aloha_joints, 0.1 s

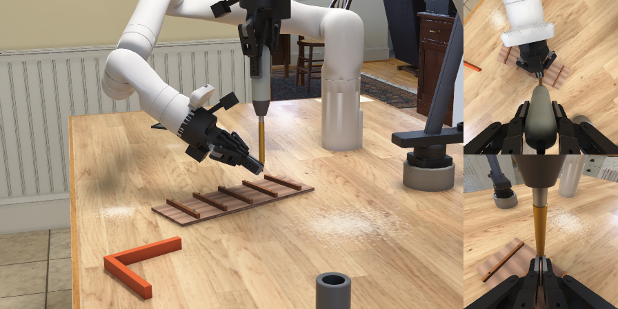R joints -8 76 -55 80 6 73 115, 365 -22 72, -73 42 -54, 50 87 0, 2. L joints 39 22 -16 89 6 70 -15, 343 -11 264, 0 0 -100, -65 -76 0, 36. Camera 678 1230 450, -21 -94 -27, -97 22 -3
[0.675, 0.375, -0.285, 1.555, 0.111, 1.225, -0.269, 0.42, -0.140, 1.328, -0.965, 1.404, 0.105, 1.269, 2.016, 0.02]

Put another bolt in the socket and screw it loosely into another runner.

[0.695, 0.372, -0.255, 1.556, 0.099, 1.224, -0.398, 0.30, -0.141, 1.328, -0.966, 1.402, 0.104, 1.272, 2.016, 0.01]
